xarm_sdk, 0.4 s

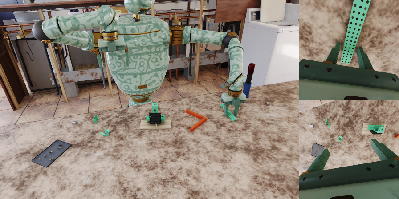R 380 -159 1094, -1 0 -100, 0 100 0, 110. L 475 429 779, 0 2 -100, 14 99 2, 44. Base. Camera 1264 -163 1392, -86 16 -49, 21 98 -5
right.set_servo_cartesian([379.9, -159.5, 1094.3, -179.8, -0.5, 180.0])
right.set_gripper_position(850)
left.set_servo_cartesian([475.1, 429.0, 779.0, 179.0, -0.3, 171.7])
left.set_gripper_position(339)
base.move(0.0, 0.0, 0.0)

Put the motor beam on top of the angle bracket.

right.set_servo_cartesian([379.7, -159.7, 1094.4, -179.8, -0.5, 180.0])
left.set_servo_cartesian([475.3, 428.9, 777.2, 179.0, -0.2, 171.7])
left.set_gripper_position(184)
